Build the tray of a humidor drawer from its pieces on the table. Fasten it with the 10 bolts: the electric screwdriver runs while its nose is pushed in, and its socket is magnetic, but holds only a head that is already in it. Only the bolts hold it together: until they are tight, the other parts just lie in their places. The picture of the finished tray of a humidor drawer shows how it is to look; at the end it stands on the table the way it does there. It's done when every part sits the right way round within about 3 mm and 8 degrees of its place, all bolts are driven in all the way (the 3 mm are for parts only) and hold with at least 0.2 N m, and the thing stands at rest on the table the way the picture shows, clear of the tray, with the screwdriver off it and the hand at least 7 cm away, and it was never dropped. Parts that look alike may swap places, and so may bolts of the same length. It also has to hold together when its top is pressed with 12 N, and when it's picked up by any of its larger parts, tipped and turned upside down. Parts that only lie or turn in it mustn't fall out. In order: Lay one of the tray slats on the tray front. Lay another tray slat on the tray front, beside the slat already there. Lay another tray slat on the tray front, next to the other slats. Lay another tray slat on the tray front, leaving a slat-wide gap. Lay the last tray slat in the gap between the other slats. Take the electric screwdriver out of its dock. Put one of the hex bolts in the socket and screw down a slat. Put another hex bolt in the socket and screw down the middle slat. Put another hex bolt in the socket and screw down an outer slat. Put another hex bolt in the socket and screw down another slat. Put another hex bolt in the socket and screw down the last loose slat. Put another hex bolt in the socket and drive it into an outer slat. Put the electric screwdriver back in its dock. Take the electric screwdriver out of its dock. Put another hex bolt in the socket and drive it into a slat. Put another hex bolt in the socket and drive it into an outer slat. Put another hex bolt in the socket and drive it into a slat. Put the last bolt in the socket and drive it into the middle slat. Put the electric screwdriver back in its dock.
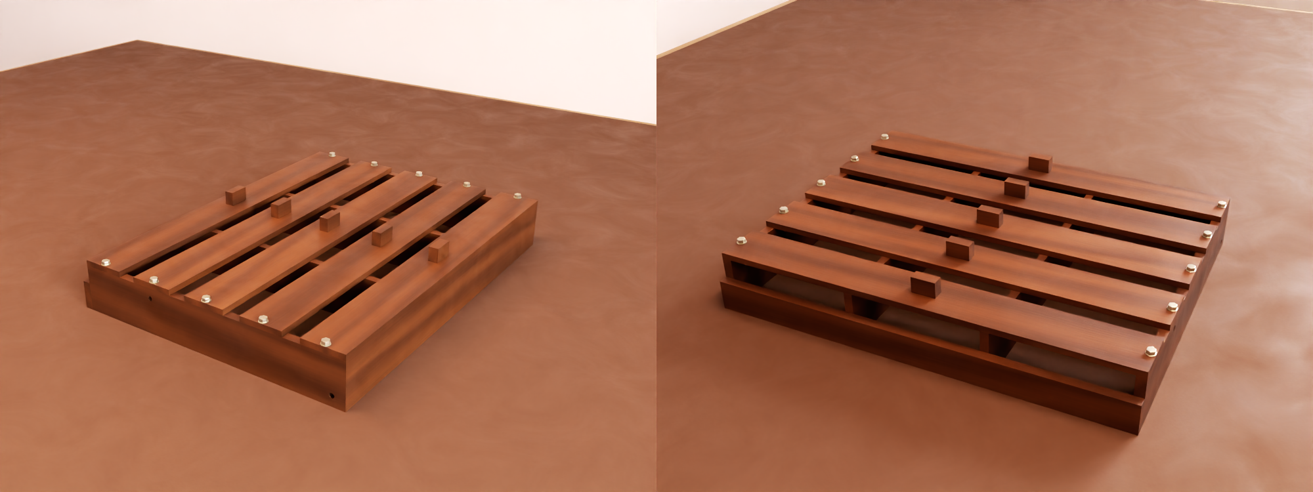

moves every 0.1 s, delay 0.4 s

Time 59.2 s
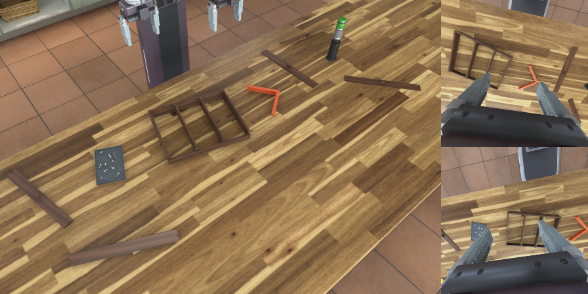C551 R438675511500600500579500562094e433556543 L506674529500600500579500562094e504569580

R500499502 L500499502
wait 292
L501499501500500500460
L504501504500499500460
L509503510500497500460
L517506518499494500479
L525510526499492500500
L530513530500490500500
L532514531500489500500
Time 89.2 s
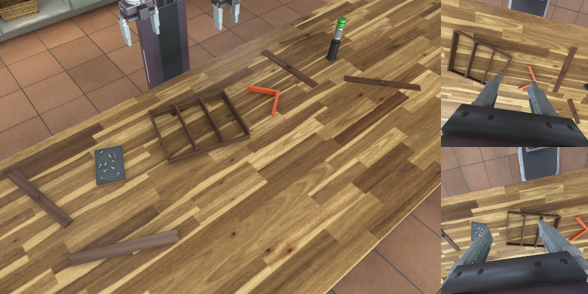C551 R438675511500600500579500562094e433556543 L507674530500600500578500563054e504569580

L533514532500488500500
L535515532501488499500
R500499501 L535515532501489499500
L534515532500489499500
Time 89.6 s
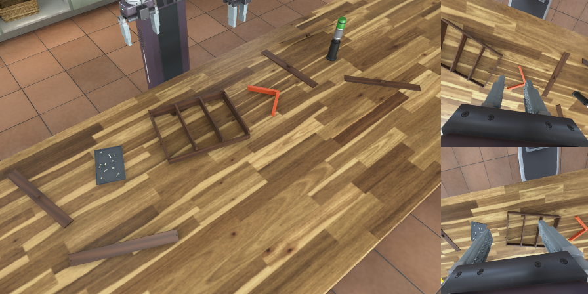C551 R438675511500600500579500562094e433556543 L518679541500600499569501572038e510567583

L533515531500488499500
L534514530500488499500
L534514532500489499500
L534514533500489499500
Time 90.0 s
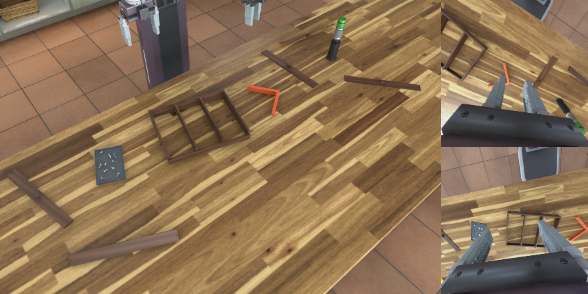C551 R438675511500600500579500562094e433556543 L532686554500600500556501583038e519568586

L533515533501489500500
L533516533501488500500
L533517533500488499500
L532517533500489499500
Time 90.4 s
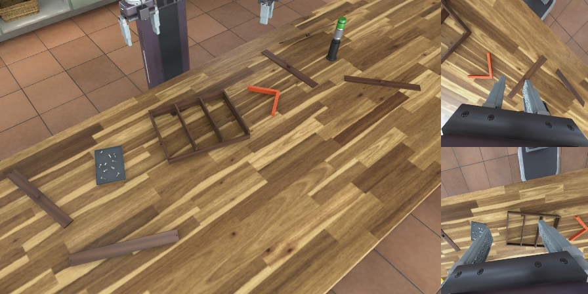C551 R438675511500600500579500562094e433556543 L547693567500600499540501591038e531570589

L531516534501489499500
L532515533501488499500
L533515532500488499500
L532515531500489499500
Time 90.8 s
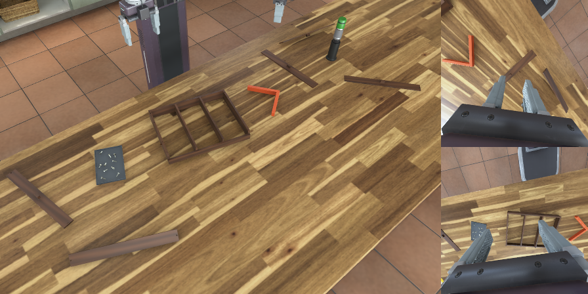C551 R438675511500600500579500562094e433556543 L561700581500600499524501597038e544575595

L531514531501489499500
L531513531501488499500
L532514531500488499500
L533515531500489499500
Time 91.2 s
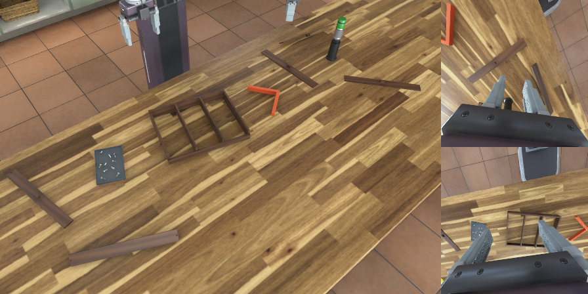C551 R438675511500600500579500562094e433556543 L574707595500600499507501600038e556582604

L533515532501489499500
L532514532501488499500
L533514532500488499500
L535514533500489499500
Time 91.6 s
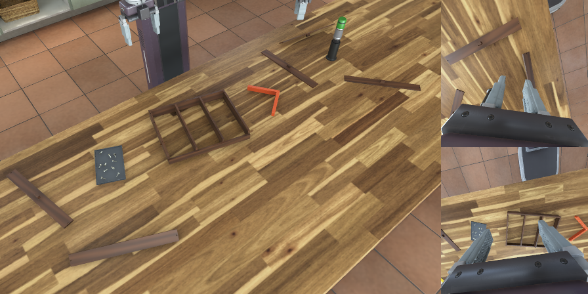C551 R438675511500600500579500562094e433556543 L587713609500600499489501599038e566588614

L535514533501489499500
L535515533501488499500
L533515530501489499500
L530515526500490499500
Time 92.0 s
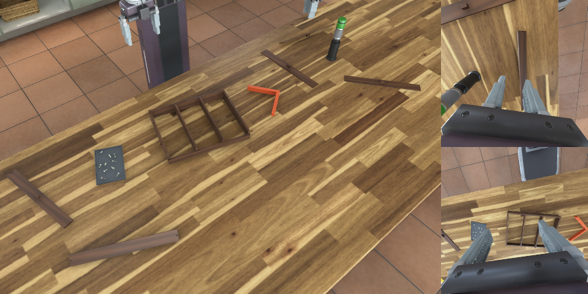C551 R438675511500600500579500562094e433556543 L601720622500600499473501596038e573597625

L524511520500491499500
L516507514501494499500
L508502508501497499500
hold
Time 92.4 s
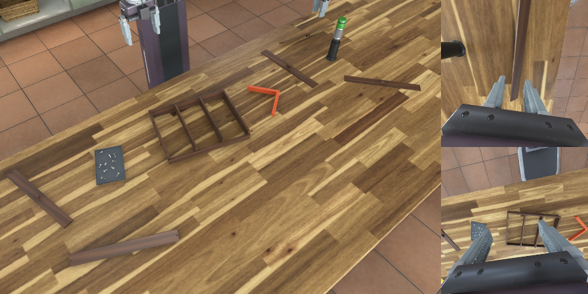C551 R438675511500600500579500562094e433556543 L616727636500600500457500590038e578609635

hold
L499499500
hold
hold
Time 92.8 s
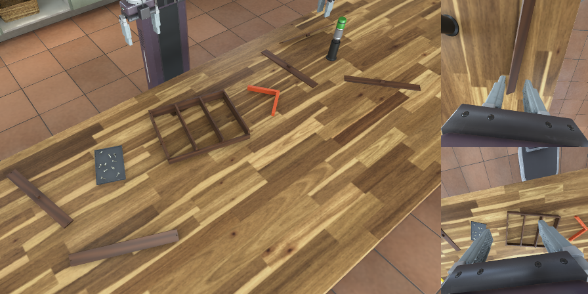C551 R438675511500600500579500562094e433556543 L622730641500600500450500587038e580616640

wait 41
L499499500500500500492
L498503499
L496508498
L493516497
L491523496500501499500
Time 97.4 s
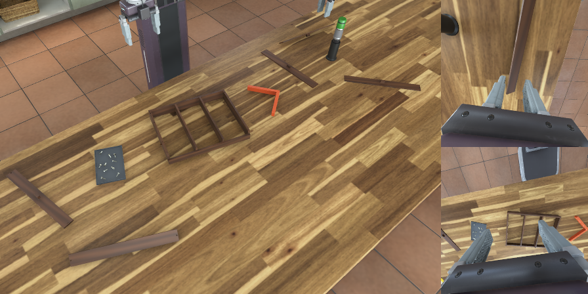C551 R438675511500600500579500562094e433556543 L622730641500600500450500587038e580617640

L491526496
L494524496
L497520497
L499516499
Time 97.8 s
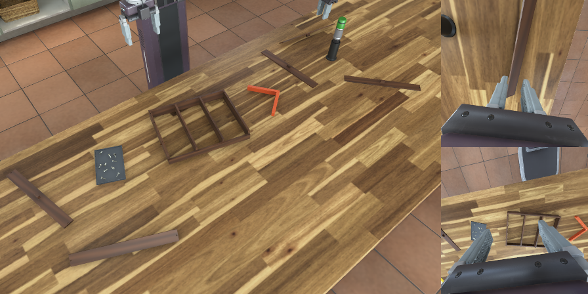C551 R438675511500600500579500562094e433556543 L621734640500600500450500587030e580620639

L500510500
L499506500
L499503500
hold
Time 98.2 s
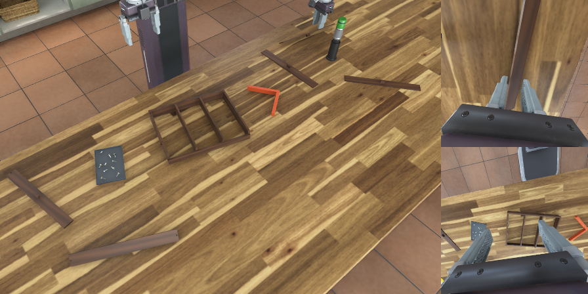C551 R438675511500600500579500562094e433556543 L618745639500600500451500587030e580629638

hold
L499499500500500500471
hold
hold
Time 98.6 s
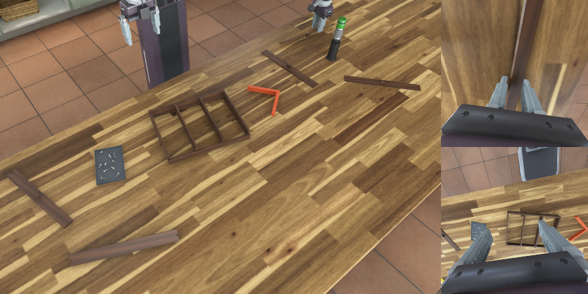C551 R438675511500600500579500562094e433556543 L619749638500600500451500587030e580633638

hold
hold
hold
hold
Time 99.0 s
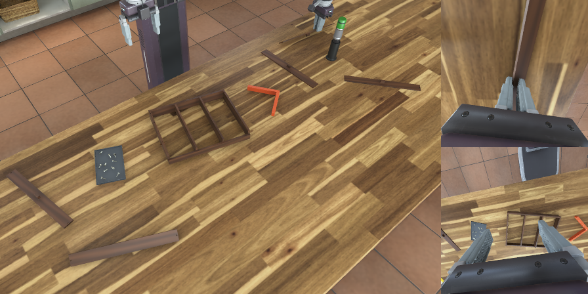C551 R438675511500600500579500562094e433556543 L619749638501600500451500587009e580633638

hold
hold
hold
hold
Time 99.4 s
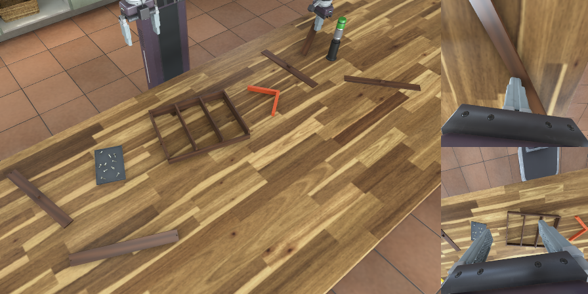C551 R438675511500600500579500562094e433556543 L619749638500600500451500587000e580633638

hold
hold
hold
hold
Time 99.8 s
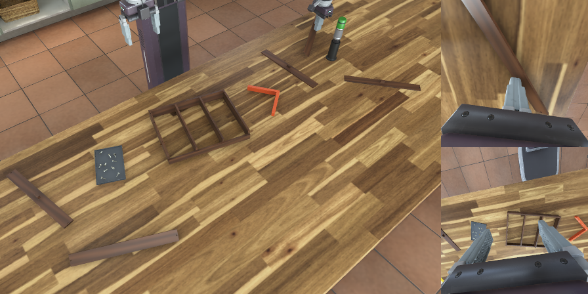C551 R438675511500600500579500562094e433556543 L619749638500600500451500587000e580633638

hold
L499499500
L499499499
L498500499
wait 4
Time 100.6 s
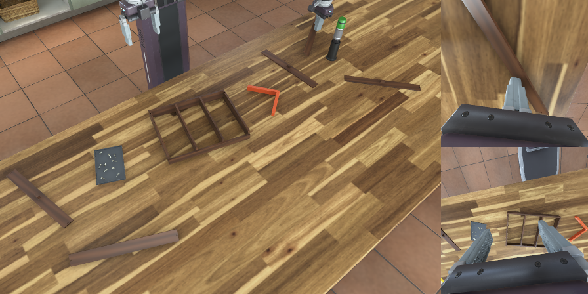C551 R438675511500600500579500562094e433556543 L619749638500600500451500587000e580633638

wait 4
L499498500500500500537
hold
hold
hold
L499497501
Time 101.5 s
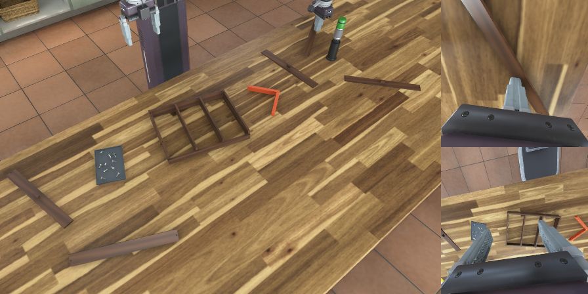C551 R438675511500600500579500562094e433556543 L619749638500600500451500587000e580633638

L499492500
L499483500
L500472500
L501465501
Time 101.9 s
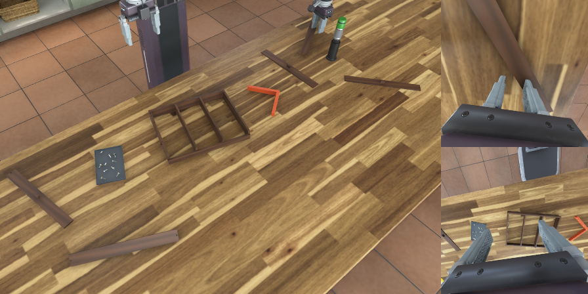C551 R438675511500600500579500562094e433556543 L619749638500600500451500587037e580633637

L501463500
L500467500
L499475500
L499484501
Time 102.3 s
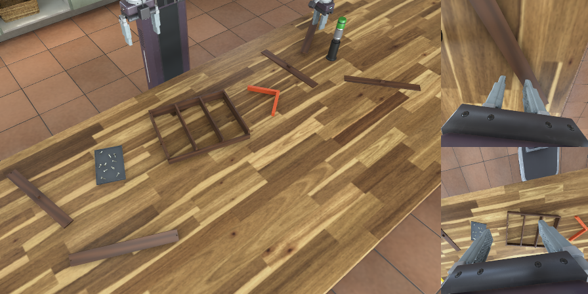C551 R438675511500600500579500562094e433556543 L619742638501600500451500587037e580626637

hold
hold
L499499500
hold
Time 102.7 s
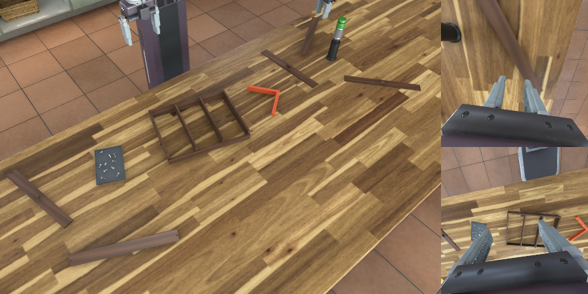C551 R438675511500600500579500562094e433556543 L619729638501600500451500587037e580614637

hold
hold
hold
hold
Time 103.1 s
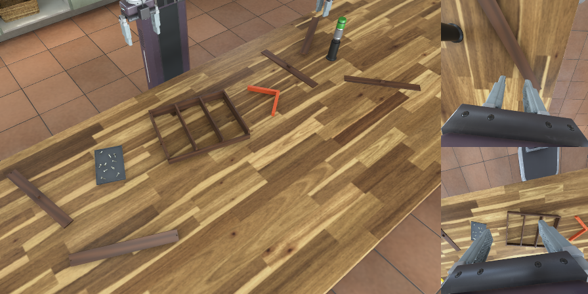C551 R438675511500600500579500562094e433556543 L619727638500600500451500587037e579613638

hold
hold
hold
hold
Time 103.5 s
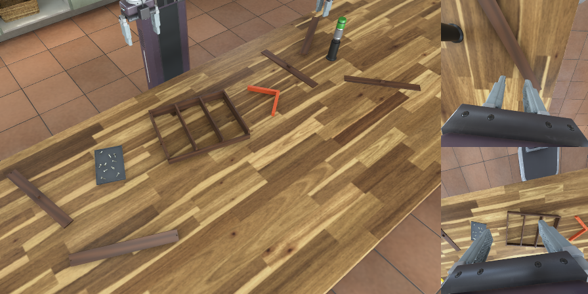C551 R438675511500600500579500562094e433556543 L619727638500600500451500587037e579613637

hold
hold
hold
hold
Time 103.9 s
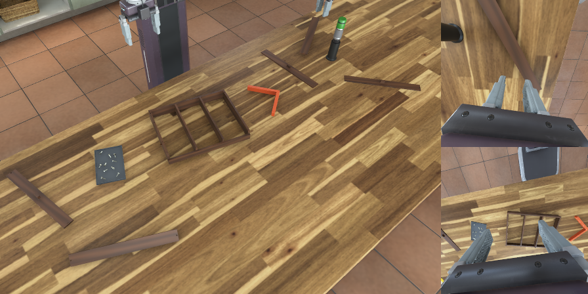C551 R438675511500600500579500562094e433556543 L619727638500600500451500587037e579613637

hold
hold
hold
hold
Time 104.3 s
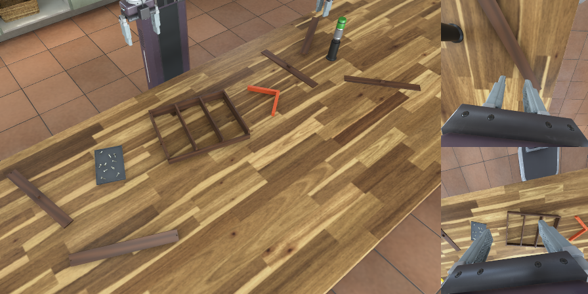C551 R438675511500600500579500562094e433556543 L619727638500600500451500587037e579613637

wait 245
L499499501499502500503
L499499501499506499500
L498499502499513498500
L497500503500521497500
L498501504500526496500
L498501504500529495500
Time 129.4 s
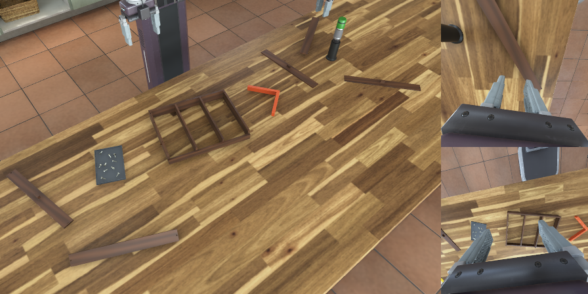C551 R438675511500600500579500562094e433556543 L619727638500600500453501588040e579613638

L498500504500530495500
L498499504500530495500
L497500504501530495500
L497500504502531495500
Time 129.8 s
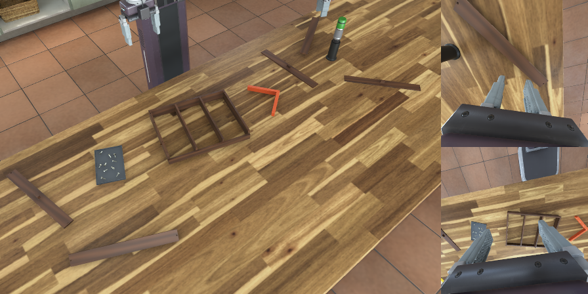C551 R438675511500600500579500562094e433556543 L619728639505600498484502599040e579612639

L498499504502531494500
L498500504502530494500
L498500504503530494500
L498500504504531494500
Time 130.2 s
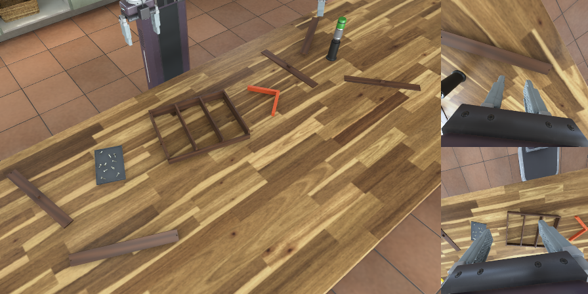C551 R438675511500600500579500562094e433556543 L618729641511599496529501596040e578611641

L498500503504531494500
L497500503505530494500
L497500504505530493500
L498499504505530493500
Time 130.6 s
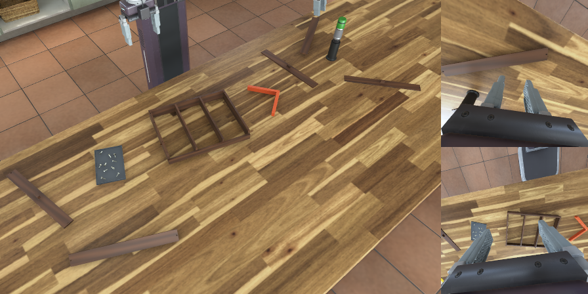C551 R438675511500600500579500562094e433556543 L618729643517598494568493573040e576611643

L498499504506530493500
L498500504506529493500
L498501503506528493500
L498501503507527492500
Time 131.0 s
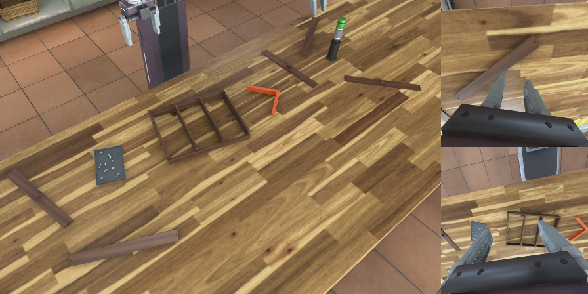C551 R438675511500600500579500562094e433556543 L617730644523597492592481534040e572612645

L499500503506524493500
L499499502505517495500
L499499501503510497500
hold
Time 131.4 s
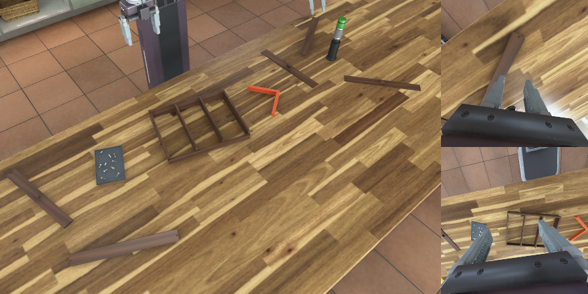C551 R438675511500600500579500562094e433556543 L617730645528595490596472496040e564616646

hold
hold
hold
hold
